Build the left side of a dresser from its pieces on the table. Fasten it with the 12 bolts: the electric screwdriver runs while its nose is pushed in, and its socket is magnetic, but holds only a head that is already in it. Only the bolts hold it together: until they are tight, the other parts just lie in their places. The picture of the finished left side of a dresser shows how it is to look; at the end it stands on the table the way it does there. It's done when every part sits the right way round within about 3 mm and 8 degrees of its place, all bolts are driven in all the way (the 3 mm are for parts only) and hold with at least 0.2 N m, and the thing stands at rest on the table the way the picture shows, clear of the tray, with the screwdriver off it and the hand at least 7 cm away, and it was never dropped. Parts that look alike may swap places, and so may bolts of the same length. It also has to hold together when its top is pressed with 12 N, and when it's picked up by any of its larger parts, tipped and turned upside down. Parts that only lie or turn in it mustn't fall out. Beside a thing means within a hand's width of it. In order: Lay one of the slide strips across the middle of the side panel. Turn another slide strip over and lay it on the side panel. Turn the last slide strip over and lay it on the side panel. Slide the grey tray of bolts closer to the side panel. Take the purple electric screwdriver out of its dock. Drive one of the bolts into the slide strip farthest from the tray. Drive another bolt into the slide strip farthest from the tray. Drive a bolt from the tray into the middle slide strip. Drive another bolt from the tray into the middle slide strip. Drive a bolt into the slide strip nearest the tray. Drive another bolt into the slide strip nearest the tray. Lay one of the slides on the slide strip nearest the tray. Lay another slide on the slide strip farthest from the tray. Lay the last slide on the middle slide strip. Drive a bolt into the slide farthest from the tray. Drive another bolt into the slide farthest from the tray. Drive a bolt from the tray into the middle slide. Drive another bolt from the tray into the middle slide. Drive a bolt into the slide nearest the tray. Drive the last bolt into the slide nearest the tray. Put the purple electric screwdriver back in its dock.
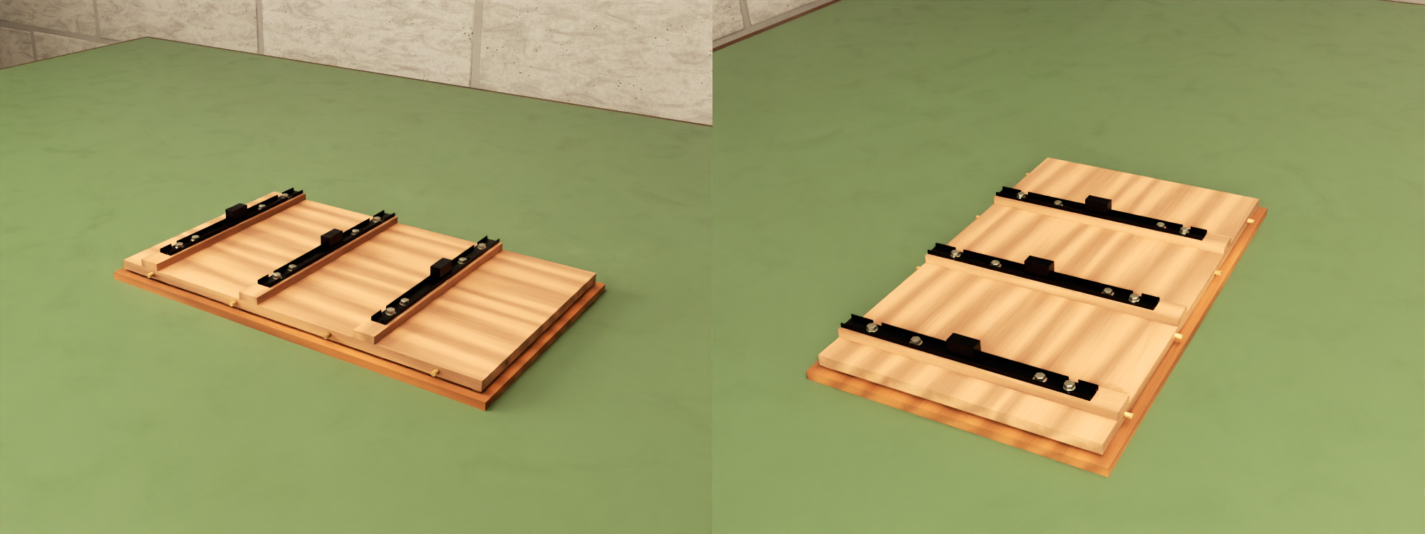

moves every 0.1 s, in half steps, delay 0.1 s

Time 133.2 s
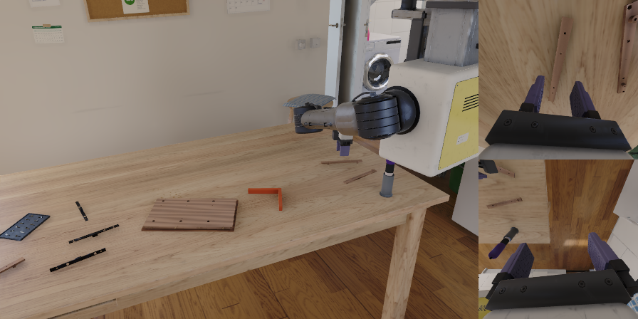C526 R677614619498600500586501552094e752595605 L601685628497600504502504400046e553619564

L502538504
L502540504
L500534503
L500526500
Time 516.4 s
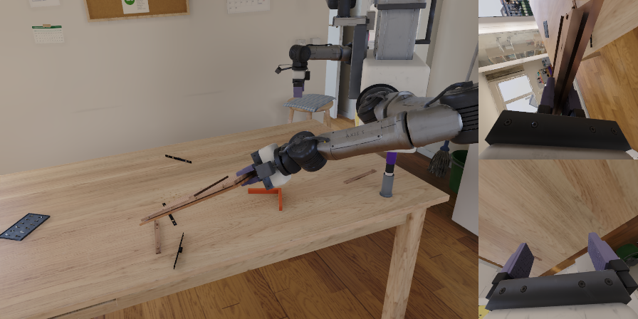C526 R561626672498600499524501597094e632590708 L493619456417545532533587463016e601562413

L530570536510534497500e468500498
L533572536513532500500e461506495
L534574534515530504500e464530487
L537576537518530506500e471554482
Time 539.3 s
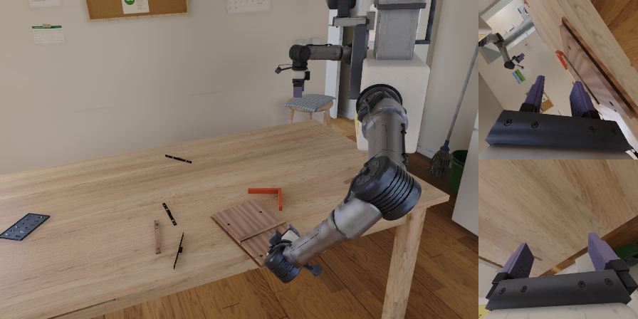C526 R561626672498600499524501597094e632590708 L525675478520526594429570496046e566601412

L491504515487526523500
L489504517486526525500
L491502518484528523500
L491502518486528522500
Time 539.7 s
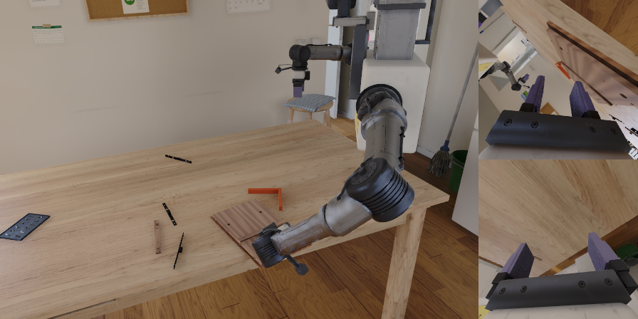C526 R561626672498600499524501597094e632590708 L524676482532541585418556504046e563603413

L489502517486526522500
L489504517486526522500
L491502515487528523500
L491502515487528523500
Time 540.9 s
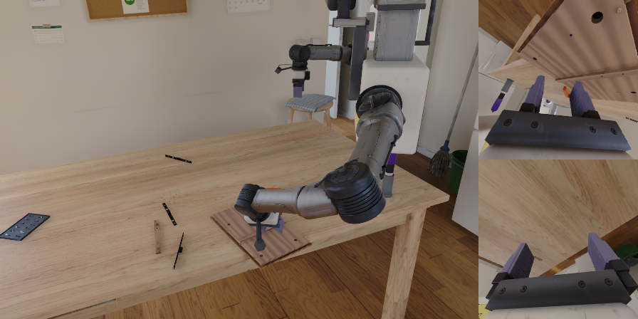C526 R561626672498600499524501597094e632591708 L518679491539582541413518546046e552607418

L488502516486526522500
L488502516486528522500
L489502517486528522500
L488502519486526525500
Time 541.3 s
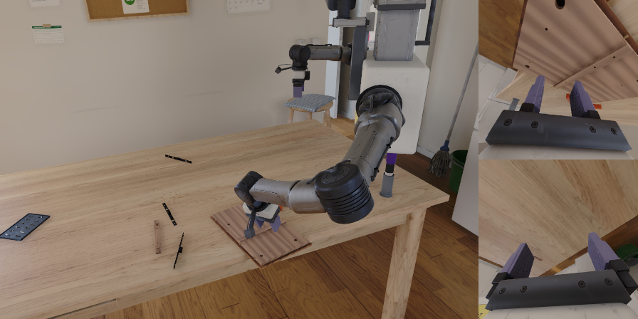C526 R561626672498600499524501597094e632591708 L515680494532592524422511562046e547609421

L489500517486526525500
L489500517486526522500
L486500517486526522500
L486500517486528522500
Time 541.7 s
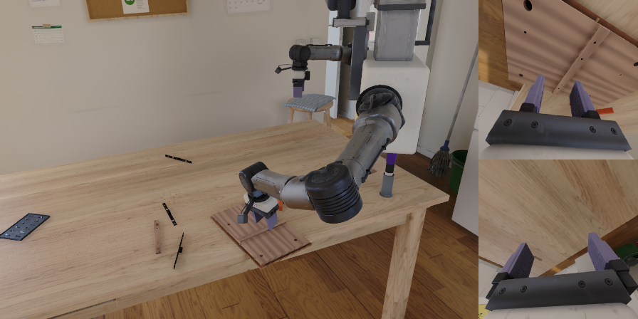C526 R561626672498600499524501597094e632591708 L512681497518598509434505575046e542611424

L488500516487524520500
L489498514488520519500
L493498509492516514500
L497500508495510509500
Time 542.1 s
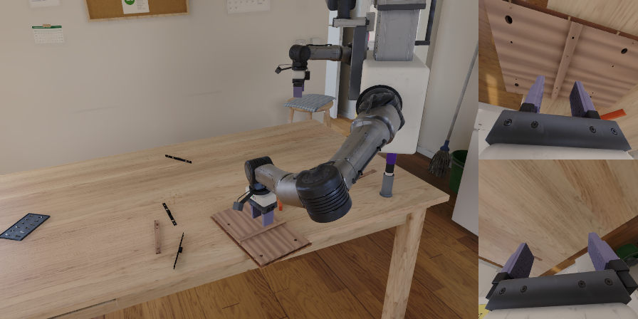C526 R561626672498600499524501597094e632591708 L510681499506600499446504584046e539612427

L499502502498504503500
L500500500
hold
hold
hold
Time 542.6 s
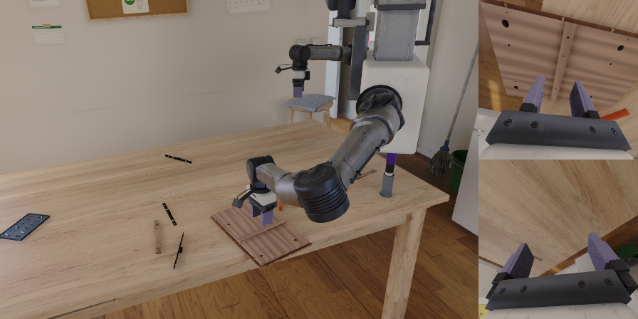C526 R561626672498600499524501597094e632591708 L510681499504600498447504585046e538612427

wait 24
L500502500500500500483
L500506500
L502512501
L503522502
L502532504
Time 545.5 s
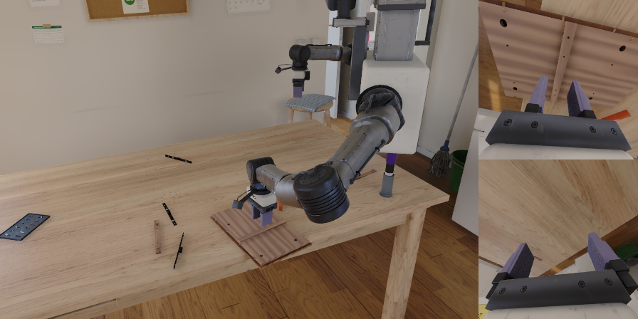C526 R561626672498600499524501597094e632591708 L510684500504600498447504585029e538613428

L502538504
L500536503
L502528501
L502520501
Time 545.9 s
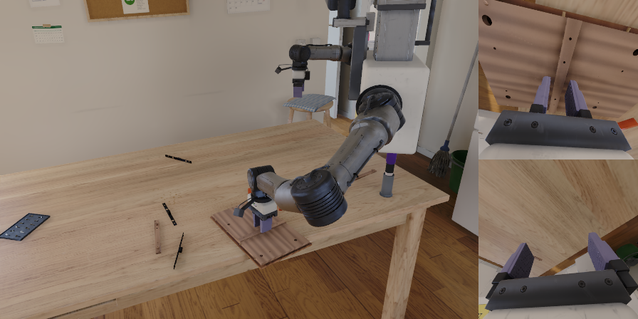C526 R561626672498600499524501597094e632591708 L510691500504600498447504585029e537617429

L502512501
L499508502
hold
hold
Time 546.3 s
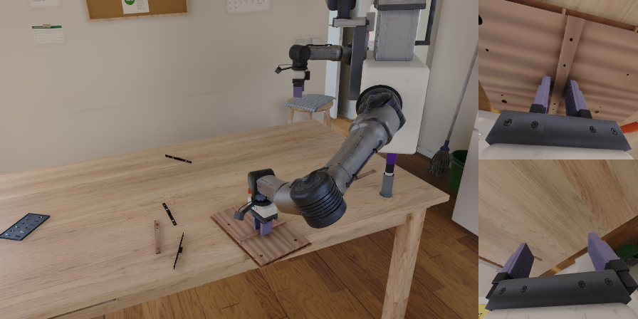C526 R561626672498600499524501597094e632591708 L510693501504600498448504585029e537618430

L500500500500500500472
hold
hold
hold
hold
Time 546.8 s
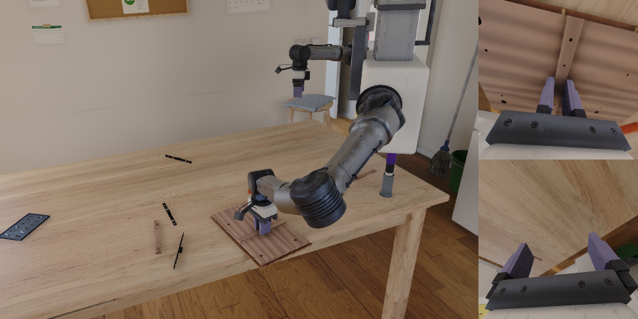C526 R561626672498600499524501597094e632591708 L510693501504600498448504585016e537618430

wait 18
L500498500
L500496500
L500494500
L500490500
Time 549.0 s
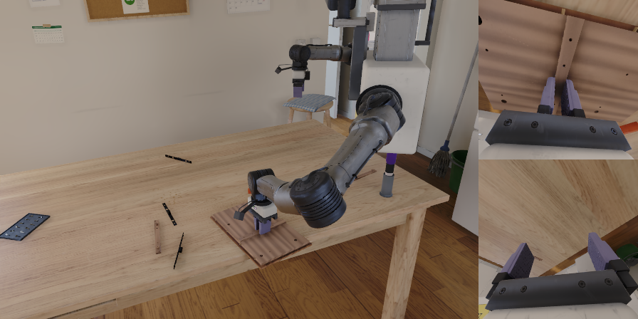C526 R561626672498600499524501597094e632591708 L510692501504600498448504585015e537617430

L499484502
L499476502
L499472504500502500500
L499470507500508500500
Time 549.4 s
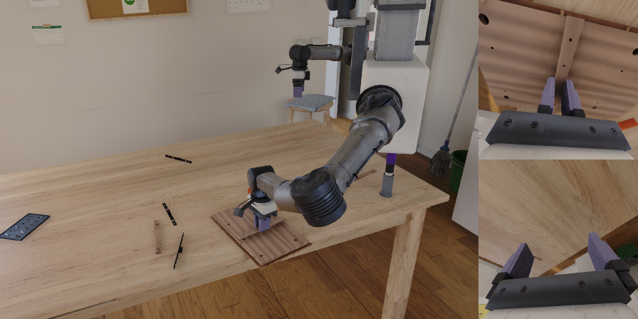C526 R561626672498600499524501597094e632591708 L510688501504600498448504585015e537616429

L496474512500516500500
L494484521500524500500
L495492529500532500500e477498520
L496496535500536500500
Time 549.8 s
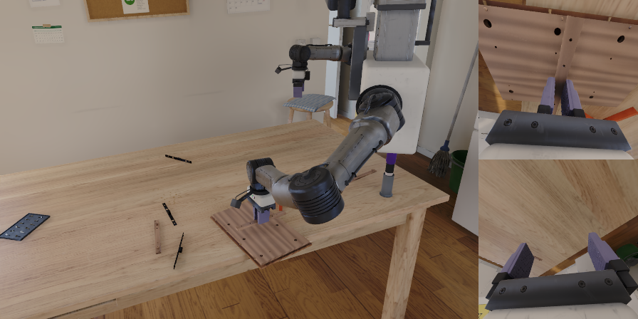C526 R561626672498600499524501597094e632590708 L509684504504600497460504592015e534615432

L493498535500538500500
L493500535500538500500
L493500535500538500500
L493502535500538500500
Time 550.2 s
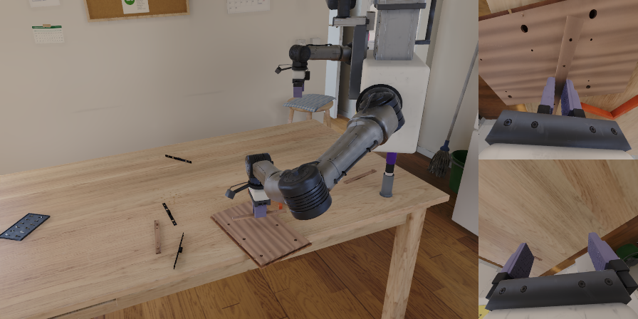C526 R561626672498600499524501597094e632590708 L507683511503600496487504599015e528616438

L493502535500538500500
L494500534500538500500
L493500535500538500500
L490500535502538501500
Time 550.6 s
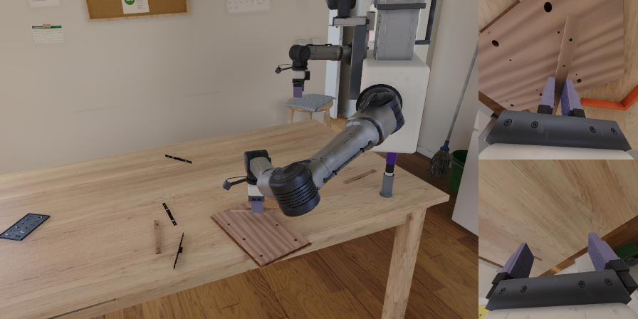C526 R561626672498600499524501597094e632590708 L505684518502600495516504599015e523618444

L492500537502538501500
L493500535500538500500
L494500534500538500500
L495500536500538500500
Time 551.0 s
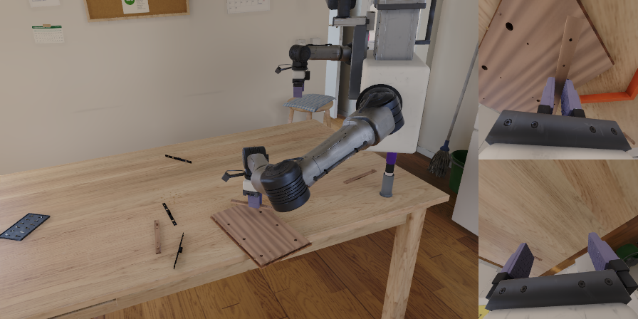C526 R561626672498600499524501597094e632590708 L503684525500600495543504590015e518619450

L493500535500538500500
L490498535500538500500
L491498534500538500500
L494498534500538500500e480492532
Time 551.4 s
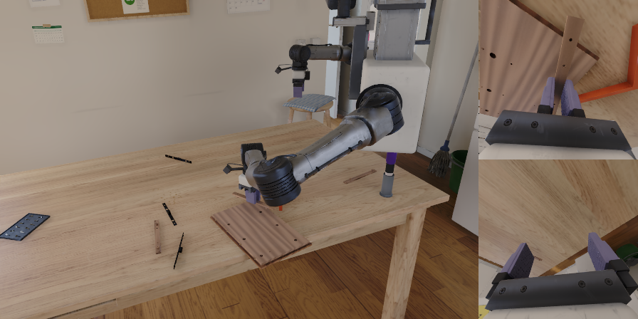C526 R561626672498600499524501597094e632590708 L501684533499600495567504574015e514619457

L495502529500534500500
L493506525500528500500
L495508519500520500500
L497508510500512500500
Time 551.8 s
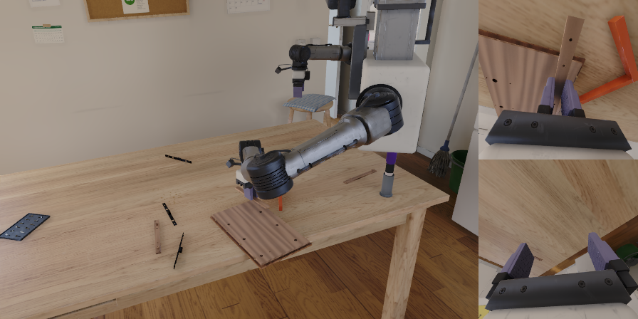C526 R561626672498600499524501597094e632590708 L499684539498600495583504556015e511618463

L499508504500506500500
L499504502
hold
hold
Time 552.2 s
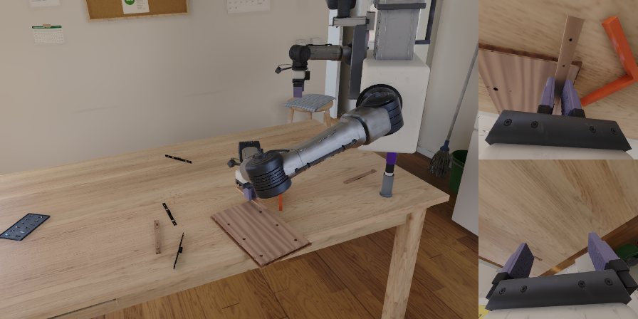C526 R561626672498600499524501597094e632590708 L498686540498600495585504553015e511619464

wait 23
L500502500
L502504501
L502506501
L502506501
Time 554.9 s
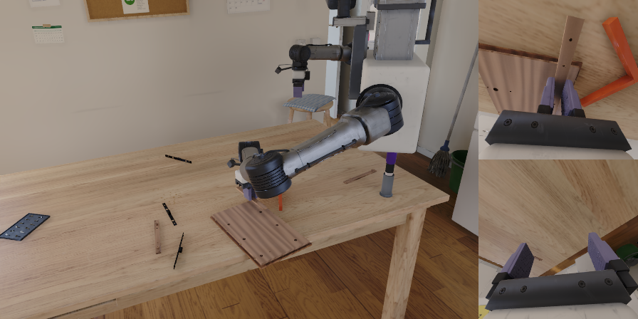C526 R561626672498600499524501597094e632590708 L499686540498600495585504553015e511619464

L500508500
L500510500
L502512501
L502510501
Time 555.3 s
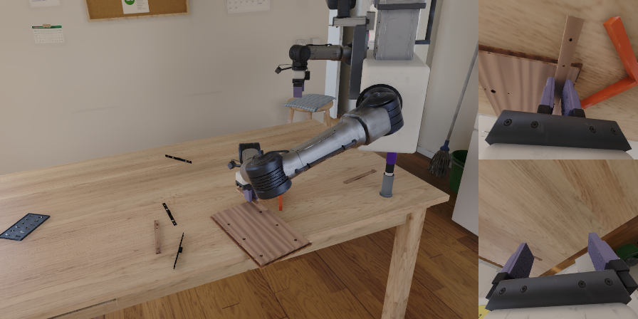C526 R561626672498600499524501597094e632590708 L499688540498600495585504553015e511620464

L500510500
L500510500
L502510501
L502506501
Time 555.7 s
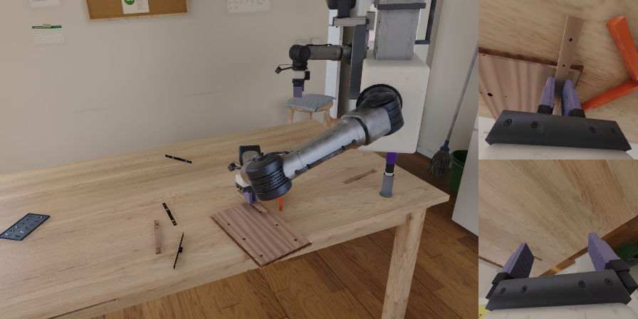C526 R561626672498600499524501597094e632590708 L499690541498600495585504553015e511621465

L500504500
L498504499
L500506500
L500500500
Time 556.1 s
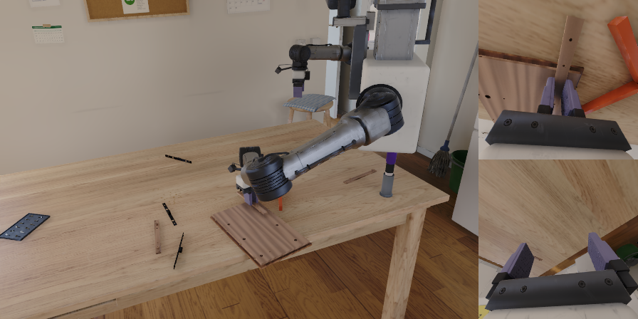C526 R561626672498600499524501597094e632590708 L499691541498600495585504553015e511622465

hold
hold
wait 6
L498502499
hold
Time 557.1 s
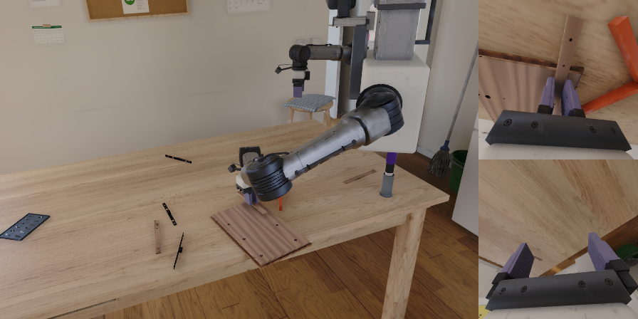C526 R561626672498600499524501597094e632590708 L499691541498600495585504553015e511622465

L500502497
L502502497
hold
L503502500
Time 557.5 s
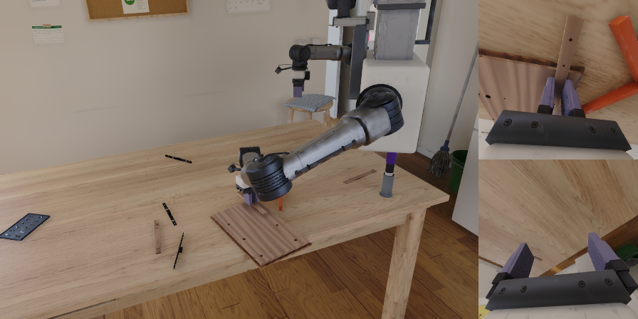C526 R561626672498600499524501597094e632590708 L499691540498600495585504553015e511622465

L500500503500502500500
hold
L499500502
L499500502500498500500
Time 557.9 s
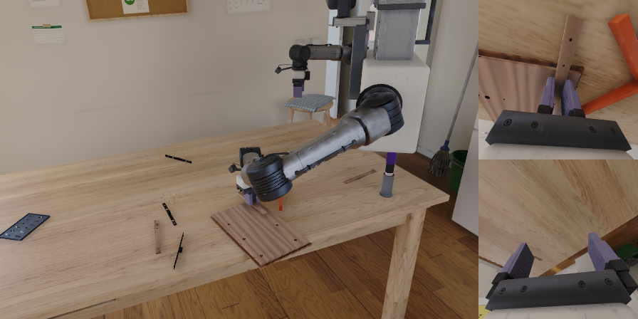C526 R561626672498600499524501597094e632590708 L499691540498600495585504552015e511622465

L498500499
hold
hold
L502500501500502500500
L502502501
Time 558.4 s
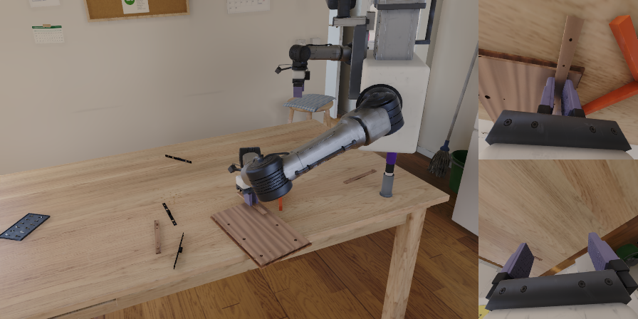C526 R561626672498600499524501597094e632590708 L499691540498600495585504552015e511622465

L500502500500500500500
hold
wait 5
L500502500
hold
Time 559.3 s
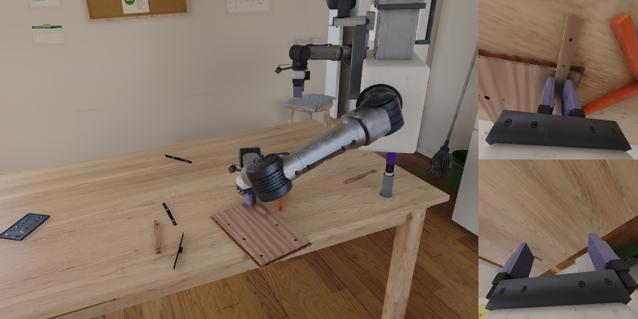C526 R561626672498600499524501597094e632590708 L499692540498600495585504552015e511622465

L500504500
L500506500
L500506500
L500506500
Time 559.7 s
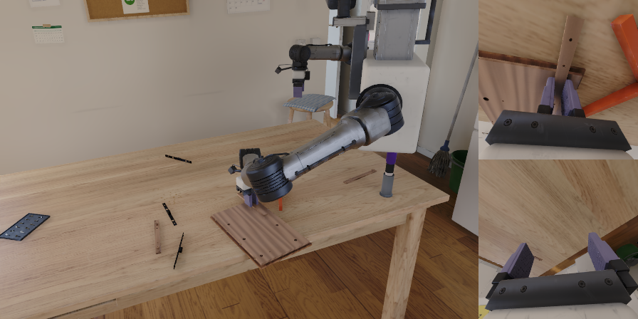C526 R561626672498600499524501597094e632590708 L499693540498600495585504552015e512623465

L500506500
L500500500
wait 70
L501500498500500500514
L501500498500500500512
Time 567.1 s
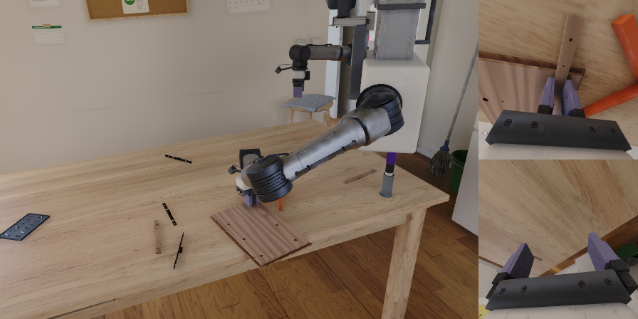C526 R561626672498600499524501597094e632590708 L499693540498600495585504552015e512623465

hold
hold
hold
hold
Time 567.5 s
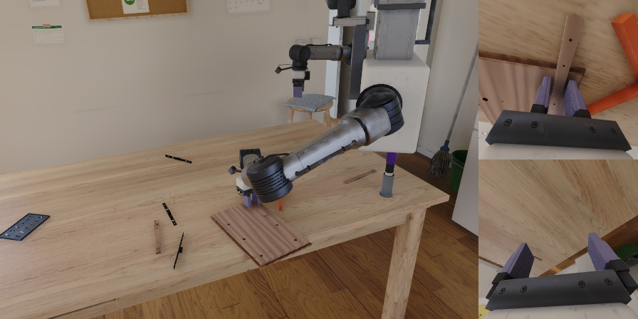C526 R561626672498600499524501597094e632590708 L499693540498600495585504552027e512623465

hold
R500506500 L500494500
R501516498 L501488498
R501532498 L501476498
R500544500 L500464500500498497523
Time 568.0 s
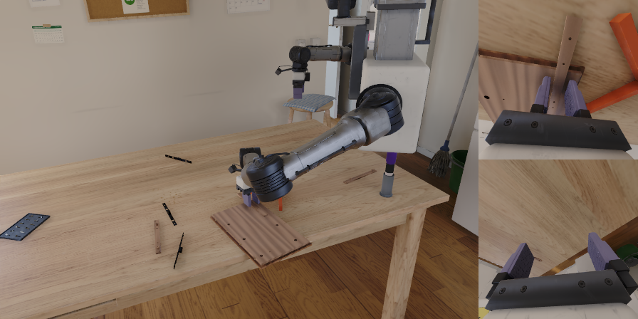C526 R561629672498600499524501597094e632591708 L499690540498600495585504552027e511621464

R502552501 L500458497499496494500
R503552500 L499458492499494492500
R502540497 L499462482497488485500
R500526497 L497468475494484478500
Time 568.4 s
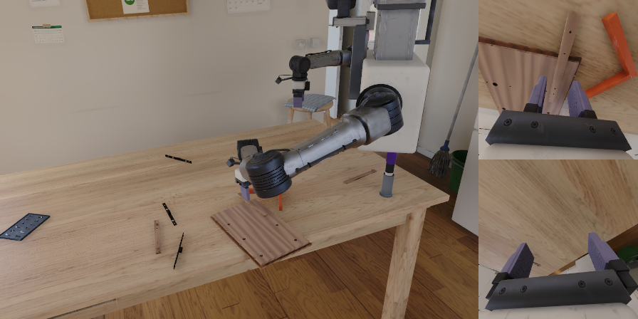C526 R561639672499600499524501597094e633593708 L499682538505600494582499557048e511617462

R498512499 L496474469492480471500
R500504500 L500478467493478469500
L500480467493478469500
L499482466492478468500
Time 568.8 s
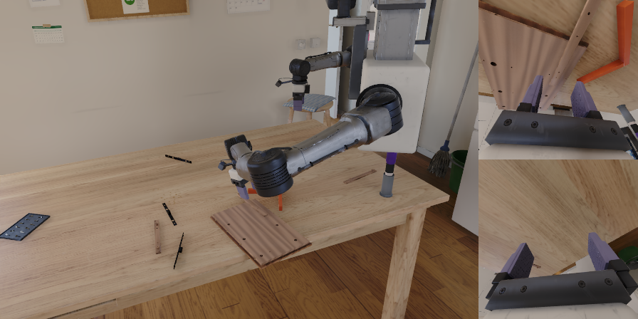C526 R561641671498600499524501597094e633593708 L500676531528596492571485569050e512615459

L496480466492478468500
L496478466493478469500
L496478466493478469500
L496480466492478468500
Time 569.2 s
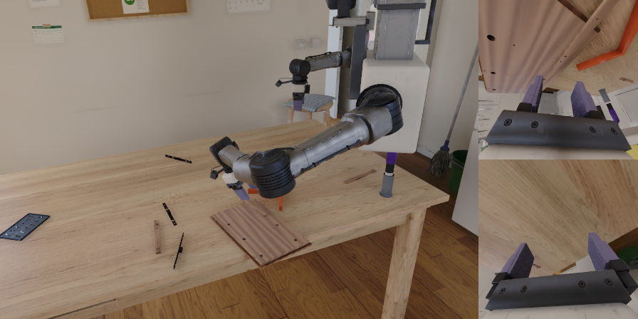C526 R561641671498600499524501597094e633593708 L500672524550586494553475581050e513614456

L499482466492478468500
L503482467493478469500
L506484466493478469500
L509486466493478469500
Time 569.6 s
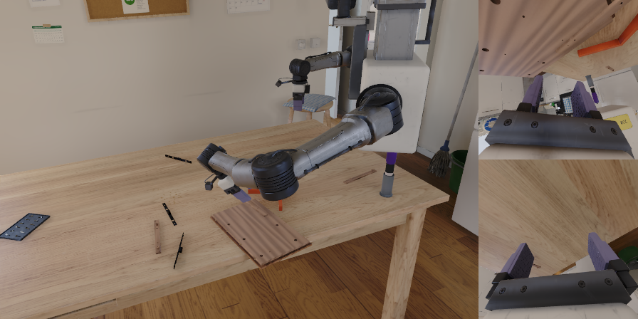C526 R561641671498600499524501597094e633593708 L501667517569572499532469589050e515615453

L509488466492478468500
L507486468492478468500
L506486469493478469500e511498483
L505486468493478469500
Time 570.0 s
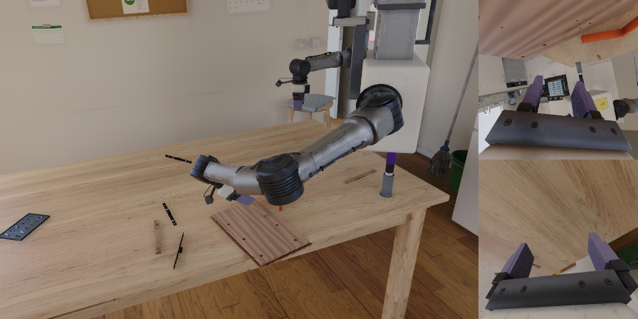C526 R561641672498600499524501597094e633593708 L503664510584554509510469595050e518615449

L506486466492478468500
L507486465492478468500
L507486468493478469500
L506484469493478469500
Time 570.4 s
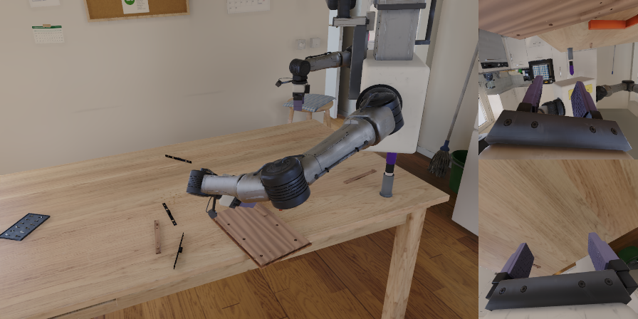C526 R561641671498600499524501597094e633593708 L505660503591535521487475596050e521616445

L508488471493478469500
L508490471492478468500
L511492470492478468500
L512496471493478469500
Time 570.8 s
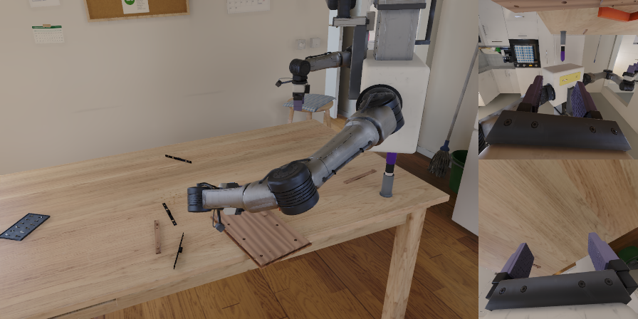C526 R561641672498600499524501597094e633593708 L507657497592515535466486593050e526617440

L513498470493478469500
L515496471493478469500e525496474
L515496471493478469500
L512494471493476469500
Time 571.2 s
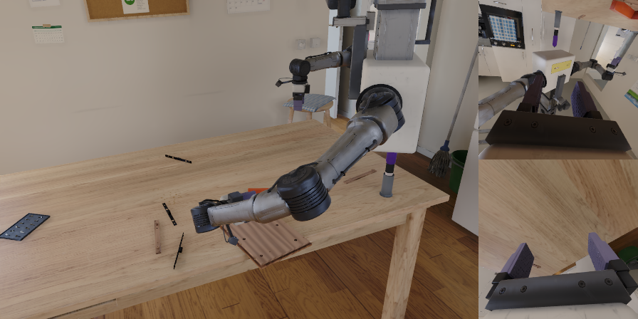C526 R561641671498600499524501597094e633593708 L510655491586496550450500586050e531617435

L511496470492478468500
R500500500 L511498470493478469500
L512498471493478469500
L514498473493478469500
